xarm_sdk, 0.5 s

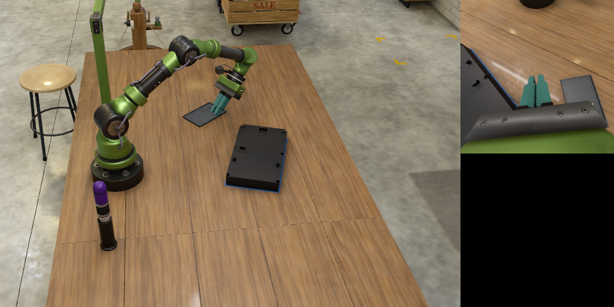R 350 201 862, -54 -35 -77, -61 79 7, 6. Camera 143 -1389 1902, 13 78 -61, 99 -14 3
arm.set_servo_cartesian([350.2, 200.6, 861.6, 174.9, -39.5, -139.4])
arm.set_gripper_position(55)

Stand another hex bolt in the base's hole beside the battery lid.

arm.set_servo_cartesian([374.4, 157.9, 863.9, 173.3, -52.5, -108.0])
arm.set_gripper_position(0)
